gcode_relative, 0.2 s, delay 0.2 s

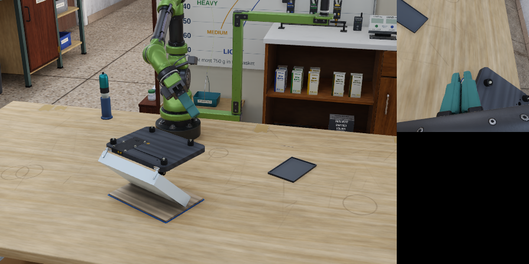R 344 159 232, 31 65 -69, 84 15 52, 6. Camera 1824 575 840, -88 -24 -40, -26 97 -1

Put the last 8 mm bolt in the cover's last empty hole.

G91 G1 X20.8 Y-40.4 Z-3.6 A9.5 B6.3 C-5.3 S0.1
